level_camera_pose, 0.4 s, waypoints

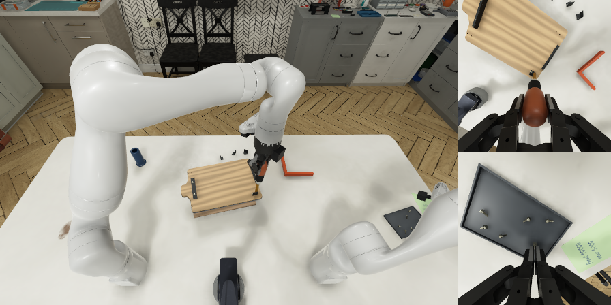R 765 787 304, 0 100 -1, 68 1 73, 2. L 106 550 396, -1 100 1, 71 0 70, 34. Camera 1581, 0 77 63, 100 0 0
R691697326500600499568501573002 L527637349499600501571500570034

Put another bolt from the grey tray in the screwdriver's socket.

R692694326500600499568501573000 L527637349499600501571500570000
